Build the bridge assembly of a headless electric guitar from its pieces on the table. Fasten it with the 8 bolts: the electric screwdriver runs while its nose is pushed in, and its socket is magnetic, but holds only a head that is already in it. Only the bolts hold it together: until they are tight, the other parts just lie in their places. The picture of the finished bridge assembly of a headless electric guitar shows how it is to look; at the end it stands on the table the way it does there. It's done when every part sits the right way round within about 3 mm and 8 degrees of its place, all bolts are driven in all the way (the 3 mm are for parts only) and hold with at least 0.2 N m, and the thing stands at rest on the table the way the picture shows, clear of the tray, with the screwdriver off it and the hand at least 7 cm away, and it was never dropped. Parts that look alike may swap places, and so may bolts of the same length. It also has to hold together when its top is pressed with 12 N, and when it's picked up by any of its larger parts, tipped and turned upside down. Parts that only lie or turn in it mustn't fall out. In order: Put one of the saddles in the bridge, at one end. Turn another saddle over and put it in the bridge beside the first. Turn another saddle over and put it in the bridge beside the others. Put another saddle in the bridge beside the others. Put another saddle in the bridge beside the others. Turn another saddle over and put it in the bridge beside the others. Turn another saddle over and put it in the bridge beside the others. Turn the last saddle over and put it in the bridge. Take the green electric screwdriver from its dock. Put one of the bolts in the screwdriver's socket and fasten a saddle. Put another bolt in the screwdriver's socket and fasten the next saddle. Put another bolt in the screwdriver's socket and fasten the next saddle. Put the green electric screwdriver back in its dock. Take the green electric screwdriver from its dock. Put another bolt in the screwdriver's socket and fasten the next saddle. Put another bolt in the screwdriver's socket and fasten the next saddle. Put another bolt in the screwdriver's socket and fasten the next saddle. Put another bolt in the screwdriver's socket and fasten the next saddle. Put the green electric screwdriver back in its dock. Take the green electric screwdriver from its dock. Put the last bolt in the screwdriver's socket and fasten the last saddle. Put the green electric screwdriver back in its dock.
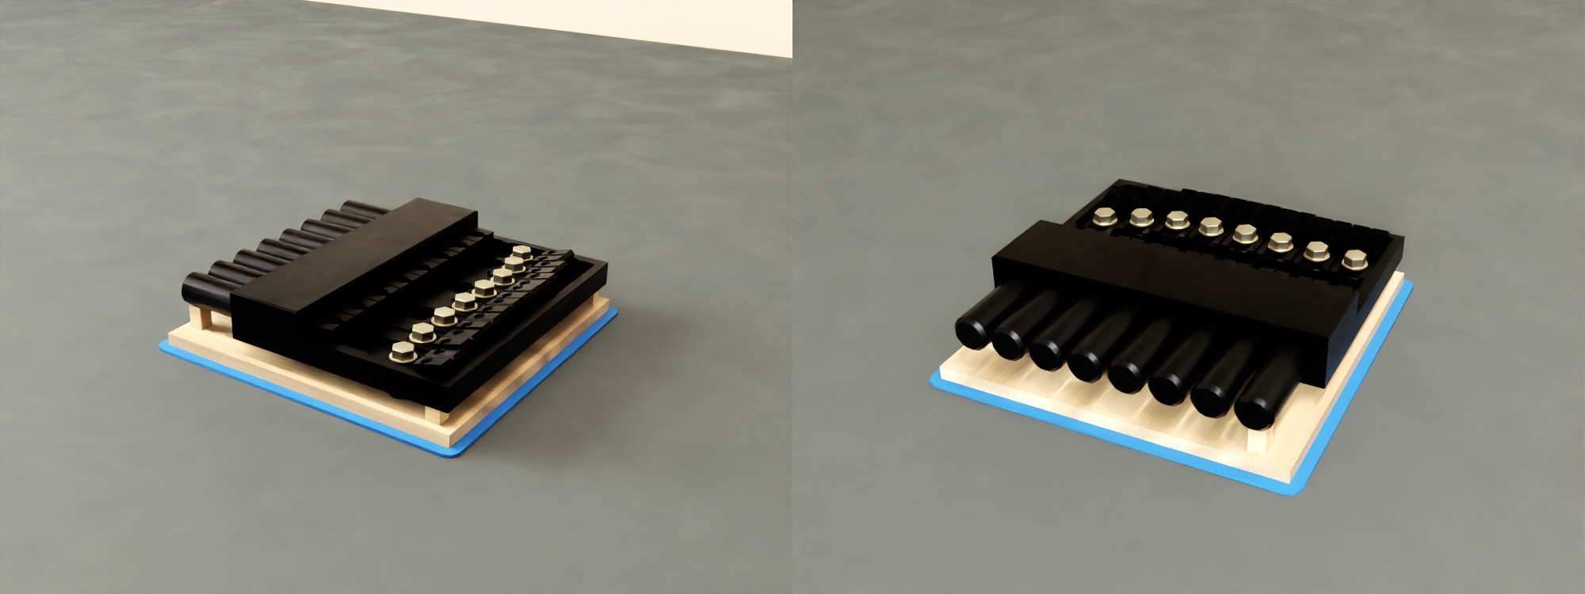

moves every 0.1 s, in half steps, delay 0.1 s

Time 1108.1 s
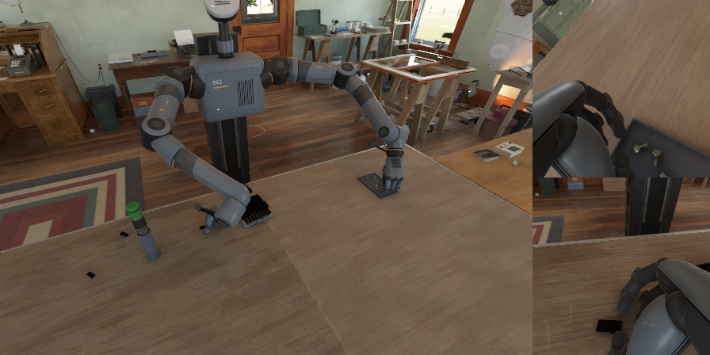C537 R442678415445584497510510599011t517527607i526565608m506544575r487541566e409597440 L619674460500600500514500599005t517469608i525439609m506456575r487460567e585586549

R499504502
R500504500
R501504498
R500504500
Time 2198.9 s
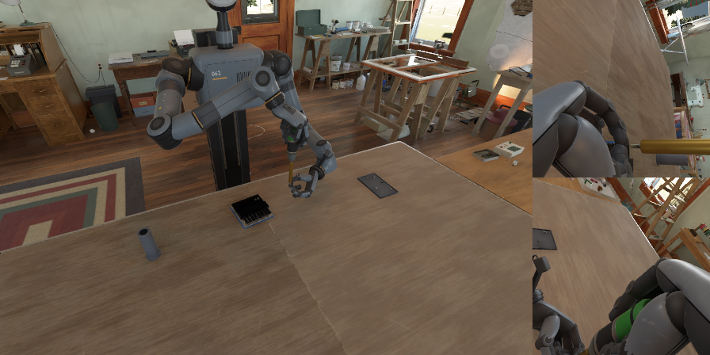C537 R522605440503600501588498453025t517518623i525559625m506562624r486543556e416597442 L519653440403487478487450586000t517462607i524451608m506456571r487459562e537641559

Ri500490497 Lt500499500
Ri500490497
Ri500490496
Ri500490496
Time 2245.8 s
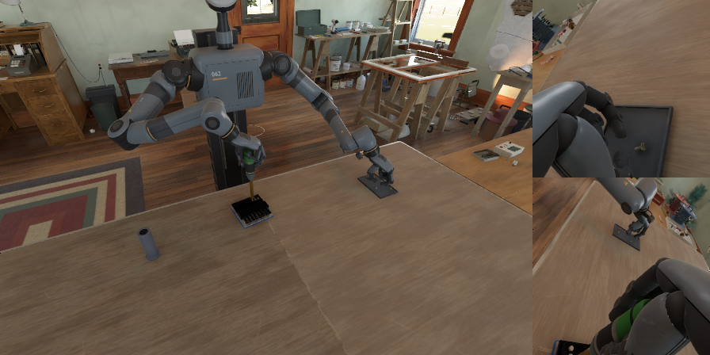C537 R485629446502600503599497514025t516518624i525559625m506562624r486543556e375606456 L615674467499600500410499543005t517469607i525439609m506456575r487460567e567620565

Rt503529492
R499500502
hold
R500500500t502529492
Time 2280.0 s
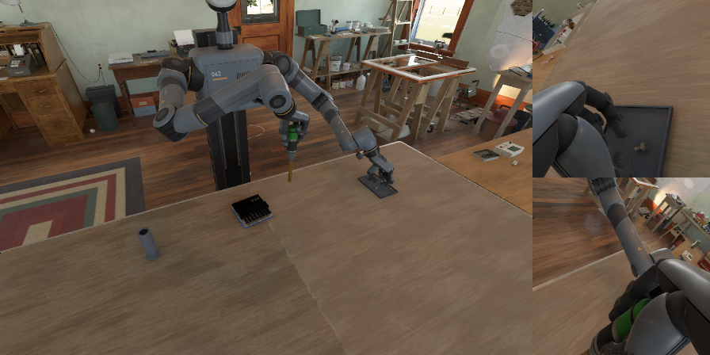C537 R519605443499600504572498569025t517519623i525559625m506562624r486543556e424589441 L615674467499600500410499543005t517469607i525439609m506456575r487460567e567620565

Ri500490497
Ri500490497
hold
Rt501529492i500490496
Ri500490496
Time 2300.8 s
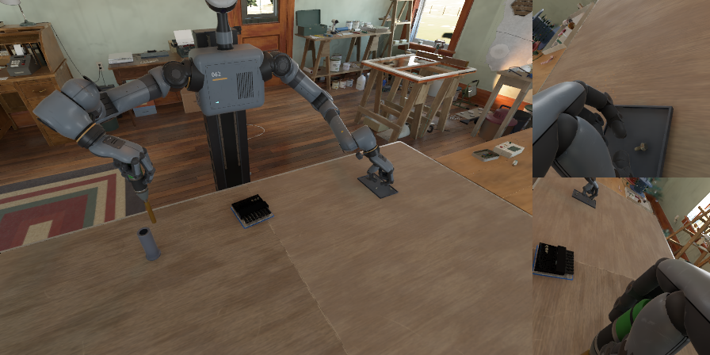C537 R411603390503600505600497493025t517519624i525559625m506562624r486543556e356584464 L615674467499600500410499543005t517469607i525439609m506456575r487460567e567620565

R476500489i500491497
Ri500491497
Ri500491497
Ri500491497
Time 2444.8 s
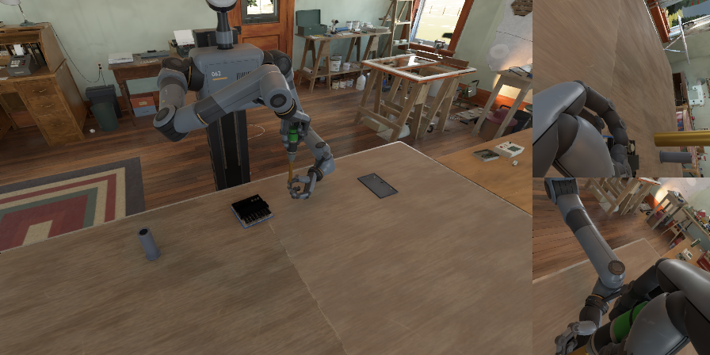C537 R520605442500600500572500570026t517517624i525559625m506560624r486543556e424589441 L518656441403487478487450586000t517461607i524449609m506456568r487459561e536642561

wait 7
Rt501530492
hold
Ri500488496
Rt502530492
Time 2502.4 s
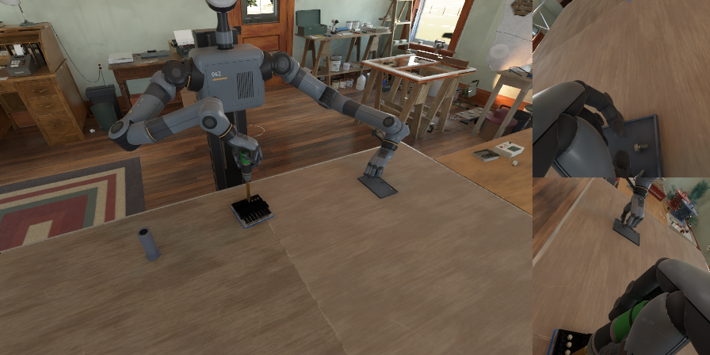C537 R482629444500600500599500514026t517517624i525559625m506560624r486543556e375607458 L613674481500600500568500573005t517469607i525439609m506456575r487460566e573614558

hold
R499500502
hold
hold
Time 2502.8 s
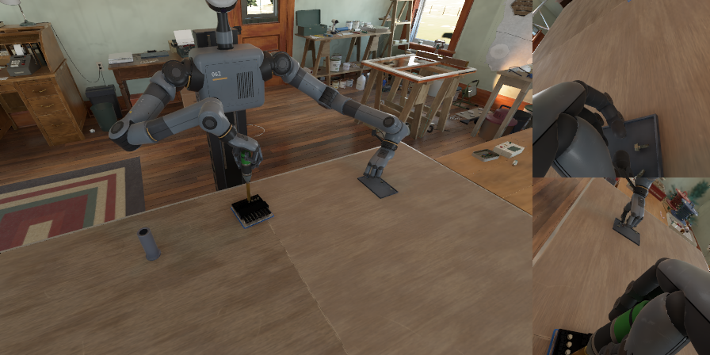C537 R482629444500600500599500514026t517517624i525559625m506560624r486543556e375608458 L613674481500600500568500573005t517469607i525439609m506456575r487460566e573614558

R498500499
hold
R500502500
hold
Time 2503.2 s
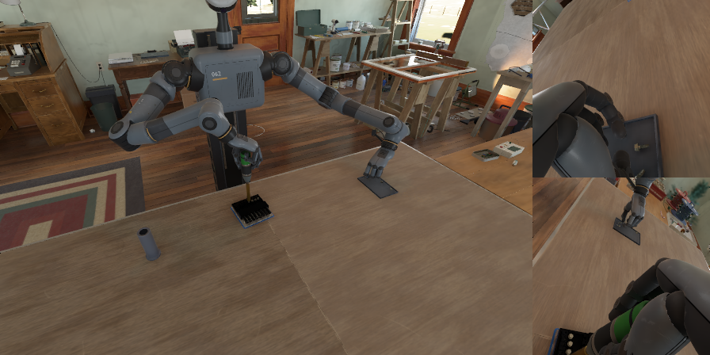C537 R482630444500600500599500514026t517517624i525559625m506560624r486543556e374608458 L613674481500600500568500573005t517469607i525439609m506456575r487460566e573614558

R501502503
hold
R500502500
R500502500
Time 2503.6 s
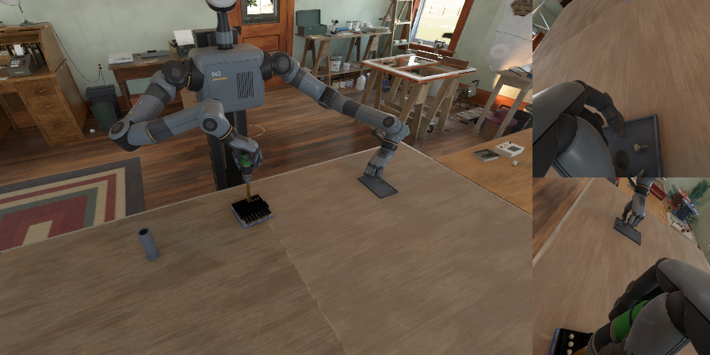C537 R482631444500600500599500514026t517517624i525559625m506560624r486543556e374608458 L613674481500600500568500573005t517469607i525439609m506456575r487460566e573614558

R500502500
R499502502
R500498500
hold
hold
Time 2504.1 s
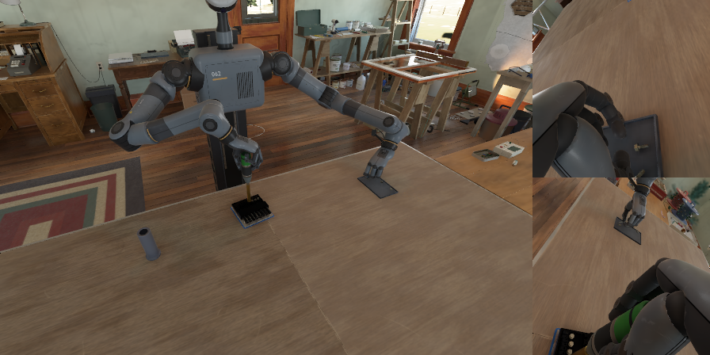C537 R482631444500600500599500514026t517517624i525558625m506560624r486543556e374608458 L613674481500600500568500573005t517469607i525439609m506456575r487460566e573614558

hold
hold
hold
hold
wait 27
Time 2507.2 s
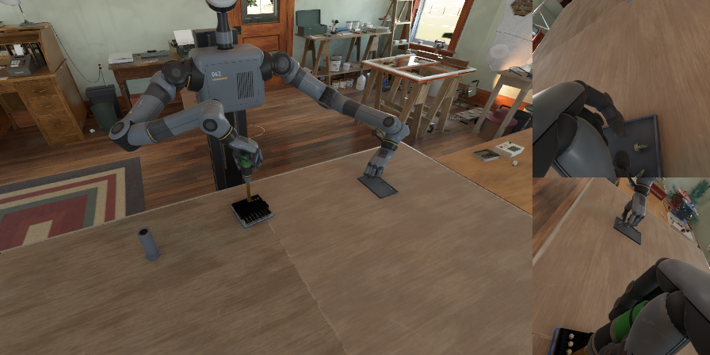C537 R482631444500600500599500514026t517517624i525558625m506560624r486543556e375608458 L613674481500600500568500573005t517469607i525439609m506456575r487460566e573614558

hold
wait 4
Rt501530492
hold
hold
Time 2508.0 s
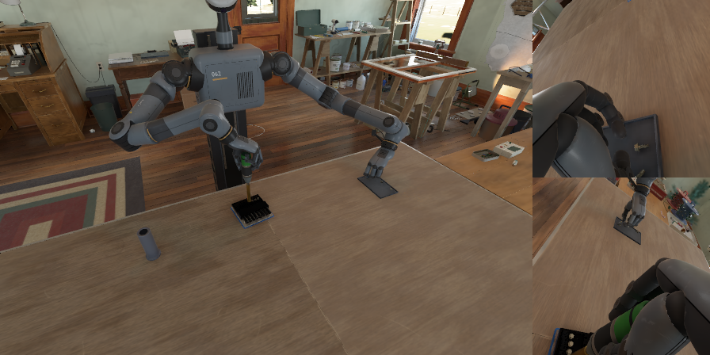C537 R482631444500600500599500514026t517517624i525558625m506560624r486543556e375608458 L613674481500600500568500573005t517469607i525439609m506456575r487460566e573614558

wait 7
Rt502530493
hold
hold
hold
Rm500484492
Ri500488496
hold
hold
hold
hold
Rt503530492
hold
hold
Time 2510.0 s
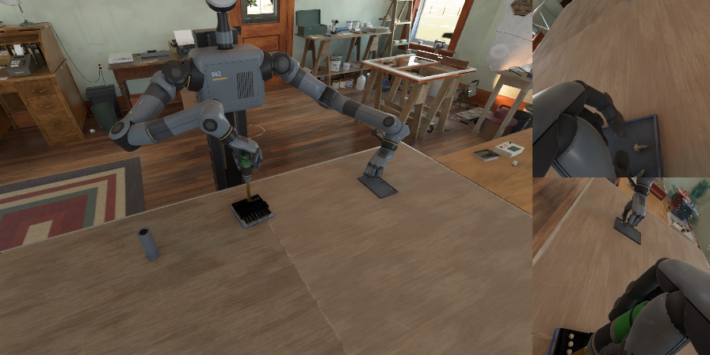C537 R482631444500600500599500514026t517517624i524558625m506560624r486543556e375608458 L613674481500600500568500573005t517469607i525439609m506456575r487460566e573614558

hold
hold
hold
hold
hold
hold
hold
Rt502530492
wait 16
Rt501530493
hold
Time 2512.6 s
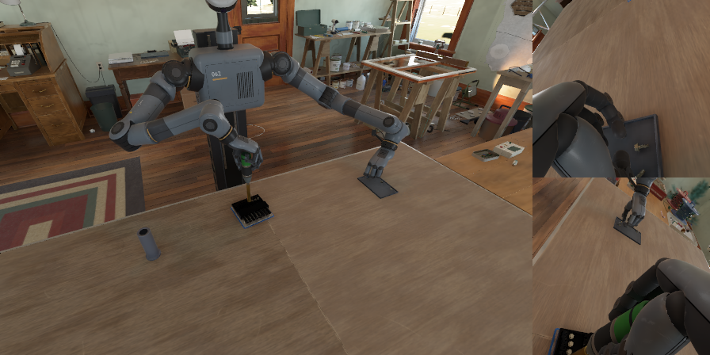C537 R482631444500600500599500514026t517517624i525558625m506560624r486543556e375608458 L613674481500600500568500573005t517469607i525439609m506456575r487460566e573614558

hold
Rt502530492
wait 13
R500500500
R500502500
R499504502
R497506501
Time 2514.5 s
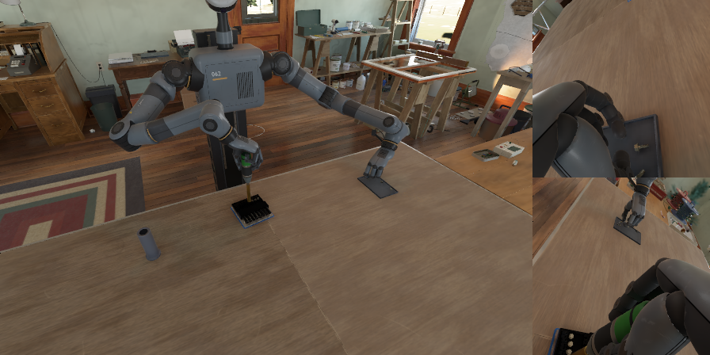C537 R482631444500600500599500514026t517517624i524558625m506560624r486543556e375608458 L613674481500600500568500573005t517469607i525439609m506456575r487460566e573614558

R497508501
hold
R500506500
hold
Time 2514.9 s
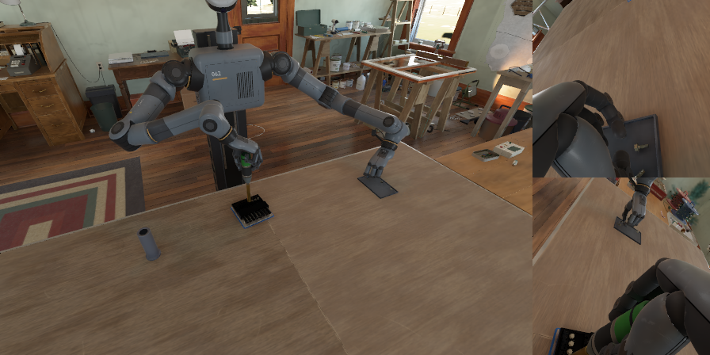C537 R482631444500600500599500514026t517517624i524558625m506560624r486543556e374608459 L613674481500600500568500573005t517469607i525439609m506456575r487460566e573614558

R500506500
R500508500
hold
R497508501
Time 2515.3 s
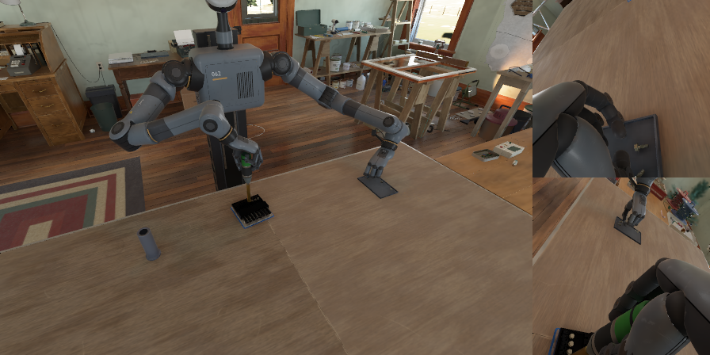C537 R482632444500600500599500514026t517517624i524558625m506560624r486543556e374608459 L613674481500600500568500573005t517469607i525439609m506456575r487460566e573614558

hold
hold
Rt503530493
R500508500
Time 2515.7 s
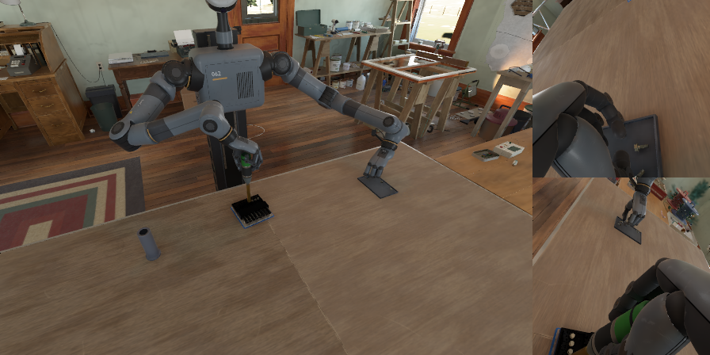C537 R482632445500600500599500514026t517517624i524558625m506560624r486543556e374609459 L613674481500600500568500573005t517469607i525439609m506456575r487460566e573614558

hold
R498508499
R498508499
hold
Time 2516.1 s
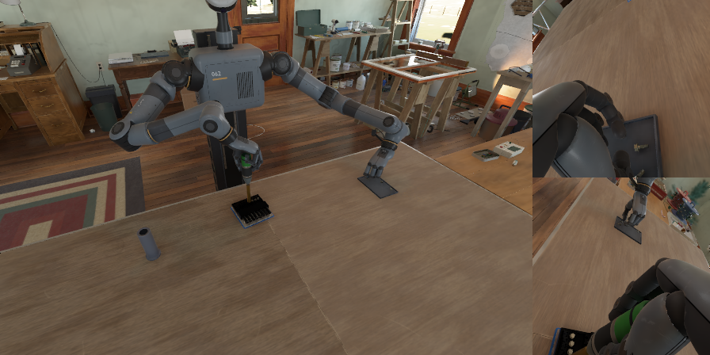C537 R482632444500600500599500514026t517517624i524558625m506560624r486543556e374609459 L613674481500600500568500573005t517469607i525439609m506456575r487460566e573614558

R500508500
hold
hold
R498508499
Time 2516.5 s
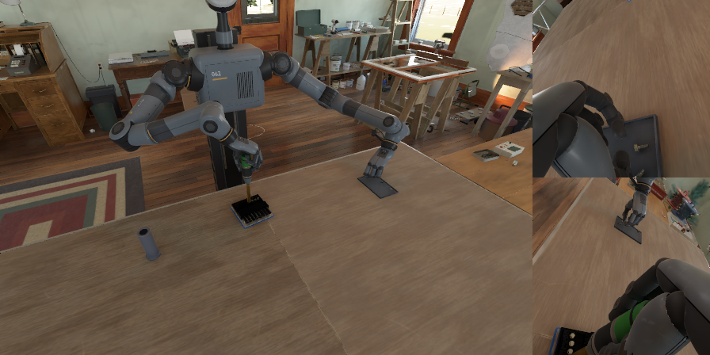C537 R482632444500600500599500514026t517517624i524558625m506560624r486543556e374609459 L613674481500600500568500573005t517469607i525439609m506456575r487460566e573614558

hold
hold
R500508500
R500510500
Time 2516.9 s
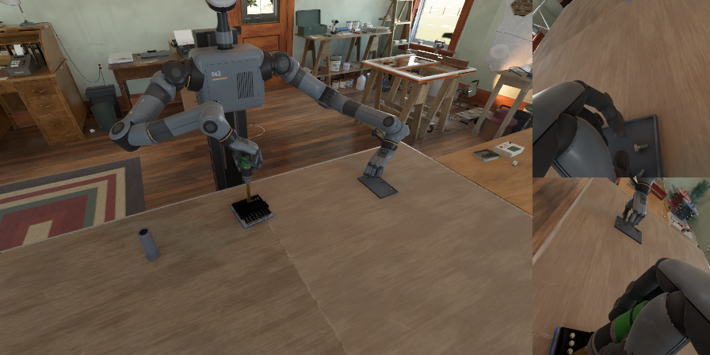C537 R482633444500600500599500514026t517517624i524558625m506560624r486543556e374609459 L613674481500600500568500573005t517469607i525439609m506456575r487460566e573614558

hold
hold
R497508501
hold
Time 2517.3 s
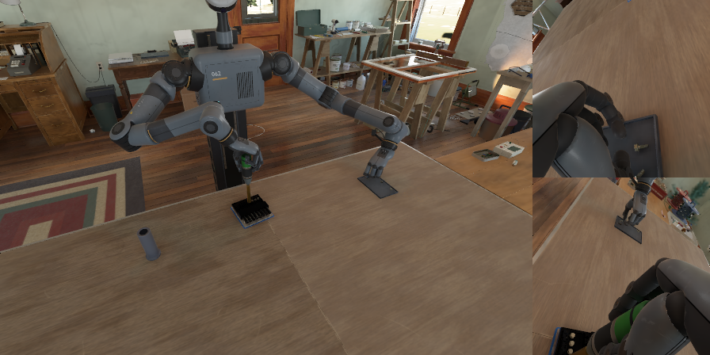C537 R482633444500600500599500514026t517517624i524558625m506560624r486543556e374609459 L613674481500600500568500573005t517469607i525439609m506456575r487460566e573614558

R498508499
Rt508531493
Rt511532492i500491496
Rt506531492i500489495
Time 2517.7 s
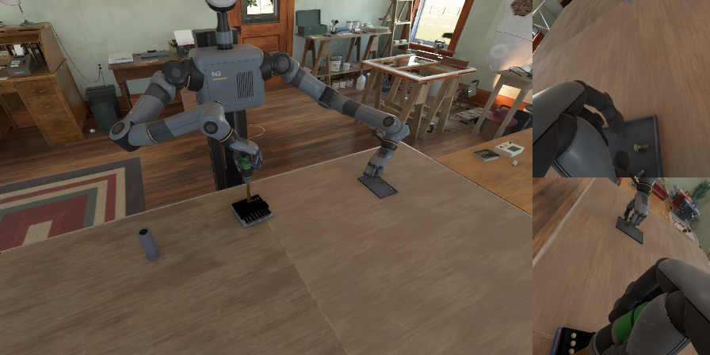C537 R482633445500600500599500515026t515516624i524557625m506561624r486543556e374609459 L613674481500600500568500573005t517469607i525439609m506456575r487460566e573614558

hold
Rt501530492i499487495
hold
hold
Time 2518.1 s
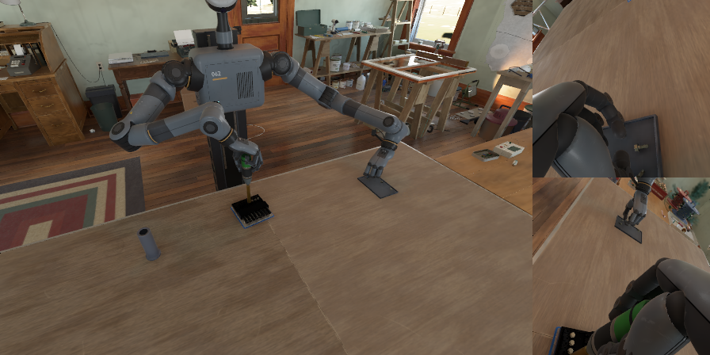C537 R482633444500600500599500514026t518517624i525559625m506560624r486543556e374609459 L613674481500600500568500573005t517469607i525439609m506456575r487460566e573614558

hold
hold
hold
hold
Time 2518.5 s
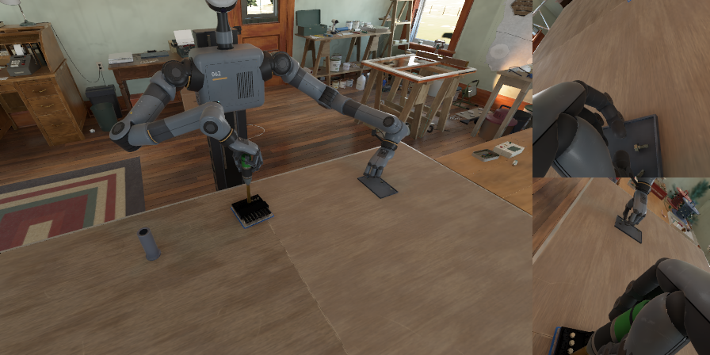C537 R482633444500600500599500514026t518517624i525559625m506560624r486543556e374609459 L613674481500600500568500573005t517469607i525439609m506456575r487460566e573614558

hold
hold
hold
hold
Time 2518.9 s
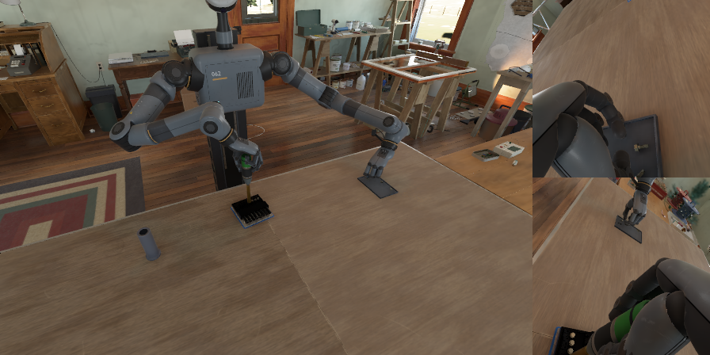C537 R482633444500600500599500514026t518517624i525559625m506560624r486543556e374609459 L613674481500600500568500573005t517469607i525439609m506456575r487460566e573614558

hold
R498504499t501529492
R498500499
R500496500
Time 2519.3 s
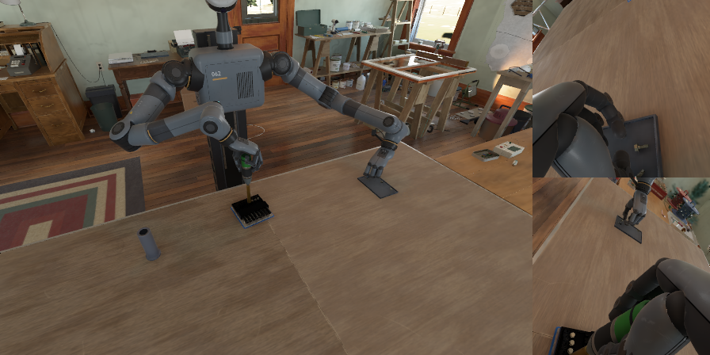C537 R482633444500600500599500514026t518517624i525559625m506560624r486543556e374609459 L613674481500600500568500573005t517469607i525439609m506456575r487460566e573614558

R500492500
R501484503
R501474503t501530493
R501464503
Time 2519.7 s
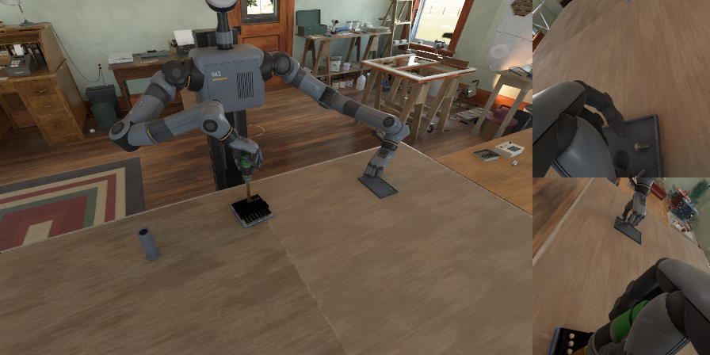C537 R482631444500600500599500514026t518517624i525558625m506560624r486543556e375608458 L613674481500600500568500573005t517469607i525439609m506456575r487460566e573614558

R499460502
R511460500500494500500
R527464499500486500500
R545458498500478500500
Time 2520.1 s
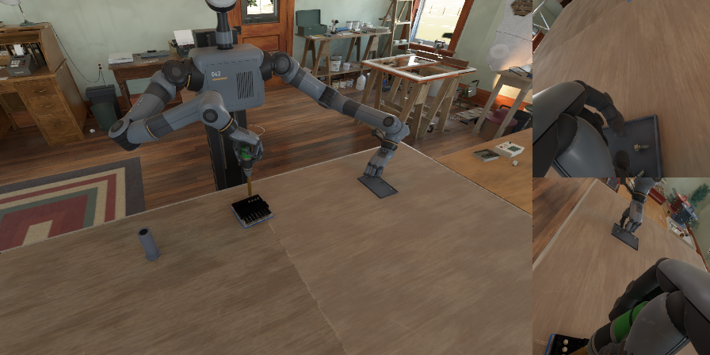C537 R484623445500600500599500517026t517517624i525558625m506560624r486543556e376606456 L613674481500600500568500573005t517469607i525439609m506456575r487460566e573614558

R560446498500472500500
R567438497500468500500
R570434500500468500500
R570434500500468500500
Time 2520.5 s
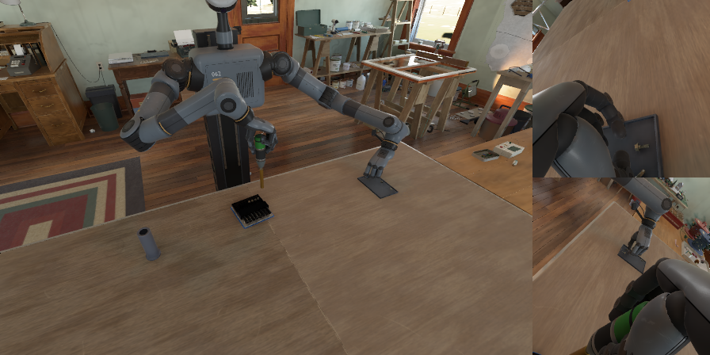C537 R496612444500600500593500537026t517517624i524558625m506560624r486543556e392601447 L613674481500600500568500573005t517469607i525439609m506456575r487460566e573614558

R569436498500468500500t501530492i500488496
R567438497501468498500
R569438498499468497500
R562444499498472499500
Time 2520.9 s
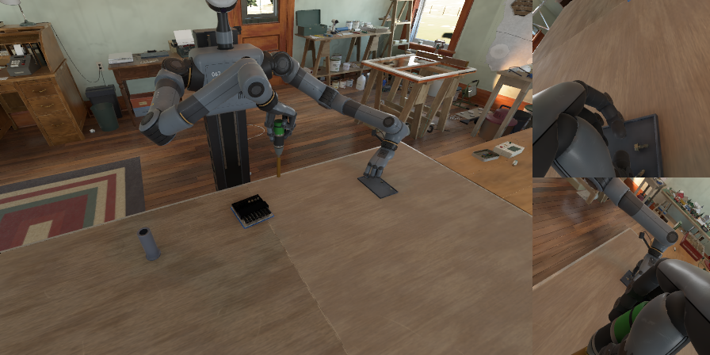C537 R511599443500600501581499559026t517517624i524558625m506560624r486543556e412592440 L613674481500600500568500573005t517469607i525439609m506456575r487460566e573614558

R548456500500478500500
R527472499500486500500
R509486500
R498496499
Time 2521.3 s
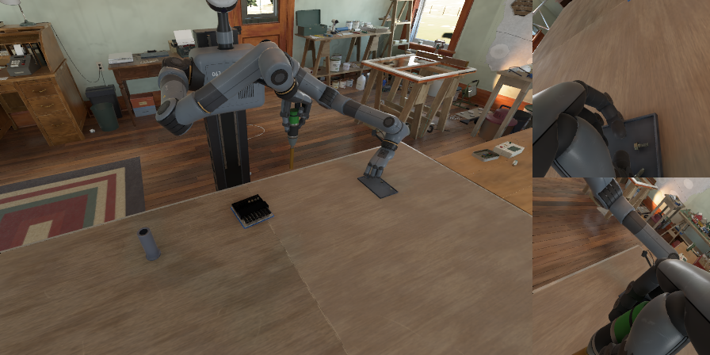C537 R520591443500600501571500570026t516517624i524558625m506560624r486543556e427583440 L613674481500600500568500573005t517469607i525439609m506456575r487460566e573614558

hold
hold
hold
hold
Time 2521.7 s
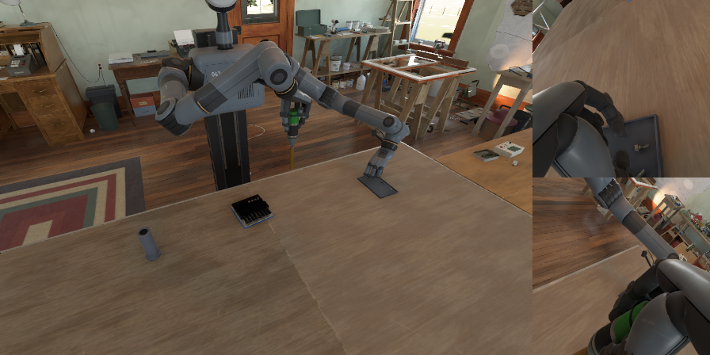C537 R520591443500600501572499570026t517517624i524558625m506560624r486543556e427583440 L613674481500600500568500573005t517469607i525439609m506456575r487460566e573614558

hold
Rt502530492
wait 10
Rt503530492
hold
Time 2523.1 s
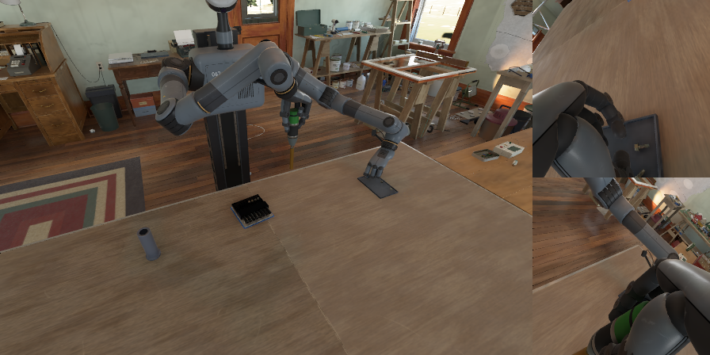C537 R520591443500600501572499570026t517517624i524558625m506560624r486543556e427583440 L613674481500600500568500573005t517469607i525439609m506456575r487460566e573614558

hold
hold
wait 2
Rt501530492
hold
